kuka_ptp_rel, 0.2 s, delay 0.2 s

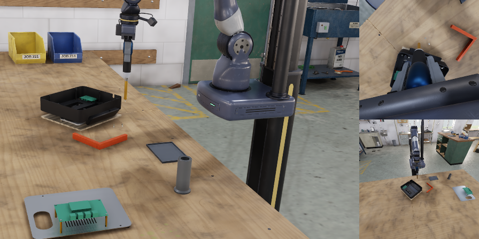R joints 4 25 91 0 64 15, 476 -31 257, 1 -1 -100, 33 94 0, 35. Torso joints 515. Base. Camera 1029 1664 664, -39 -86 -33, -92 39 8

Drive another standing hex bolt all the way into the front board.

PTP_REL {A1 4.45, A2 4.00, A3 -6.00, A4 0.12, A5 2.04, A6 -4.51}
GRIP(0.0)
